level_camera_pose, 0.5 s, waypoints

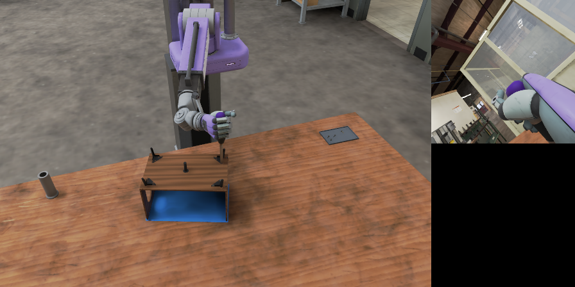R 57 676 930, 99 -14 -6, -11 -32 -94, 0, tips 36 65 102, 19 31 74, 5 28 74, -9 26 69, -20 27 69. Base. Camera 1031, -2 64 77, 100 3 0
R514669482599486494489468406000t500500500i500500500m500500500r500500500l500500500 B500500500

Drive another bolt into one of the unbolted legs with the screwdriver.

R514670483599486493489468406000t498504498i501498493m500501499r500503484l503500484
